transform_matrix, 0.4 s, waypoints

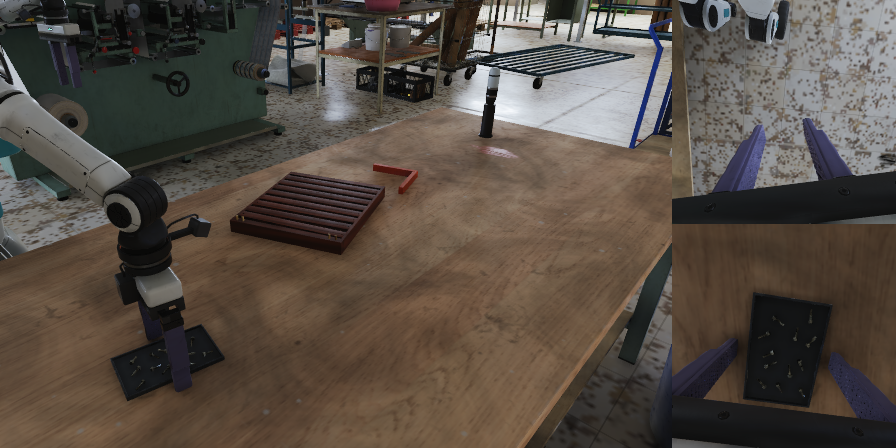R 147 -785 12, 0 0 -100, -10 -100 0, 124. L 349 282 219, -1 0 -100, -34 94 1, 51. Base. Camera -38 -1405 559, 57 67 -47, 76 -65 0
right matrix: 0.995 -0.095 0.000 0.147 -0.095 -0.995 0.001 -0.785 0.000 -0.001 -1.000 0.012; gripper: 0.124
left matrix: -0.941 -0.339 -0.012 0.349 -0.339 0.941 0.001 0.282 0.011 0.005 -1.000 0.219; gripper: 0.051
base: 0.000 0.000 0.000

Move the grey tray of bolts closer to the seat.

right matrix: 0.996 -0.095 0.001 0.147 -0.095 -0.996 0.002 -0.785 0.000 -0.002 -1.000 0.013; gripper: 0.084
left matrix: -0.941 -0.339 -0.012 0.349 -0.339 0.941 0.001 0.281 0.011 0.006 -1.000 0.219
